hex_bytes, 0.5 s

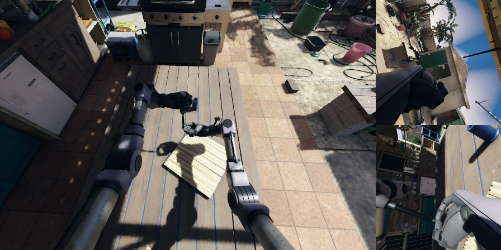R -24 624 322, -88 -21 -43, -48 52 71, 0, tips 16 41 108, 21 53 109, 5 45 63, -12 43 56, -28 40 51. L 7 421 340, 51 -39 -76, -85 -11 -51, 0, tips 35 -63 103, 21 -37 69, 5 -36 68, -11 -32 63, -26 -33 57. Base. Head 0 60. Camera 1568, 0 87 50, 100 0 0

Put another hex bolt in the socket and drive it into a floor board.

8437EF81B800800800FFF800800800800800800800800800800800800800800800800800800800800800FFF800800800800800800800800800800800800800800800800800800800800
